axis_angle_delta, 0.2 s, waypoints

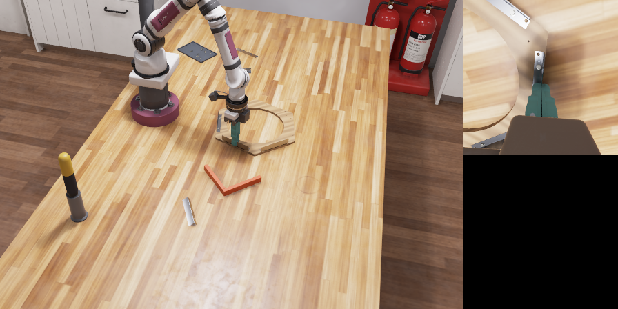R 321 -109 28, 0 0 -100, -32 -95 0, 0. Camera 603 -1361 1107, -17 73 -66, 97 25 2

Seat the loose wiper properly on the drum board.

position: 0.0 0.0 0.3; rotation: 0.09 0.23 -0.97 0.1
